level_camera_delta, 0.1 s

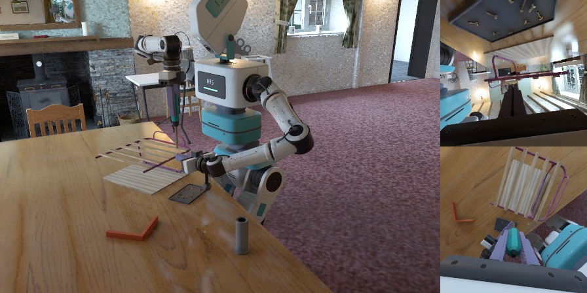R -184 393 1458, 0 100 0, 39 0 92, 28. L -175 579 1446, -59 16 79, -80 2 -60, 2. Base. Camera 1477, -1 35 94, 100 2 0

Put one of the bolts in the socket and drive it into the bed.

R500499500500500500472 L501499501500500502498 B500500500
